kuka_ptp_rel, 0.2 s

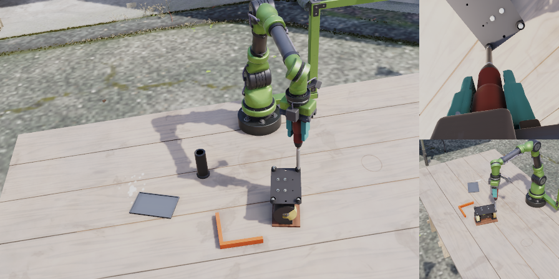R joints -8 12 -2 91 -27 92 20, 400 49 255, 1 1 -100, -65 -76 -1, 35. Camera 1516 -245 1210, -77 2 -64, 11 99 -11

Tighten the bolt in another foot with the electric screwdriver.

PTP_REL {A1 0.09, A2 -0.02, A3 -0.05, A4 0.46, A5 0.24, A6 -0.57, A7 0.09}
GRIP(0.2)
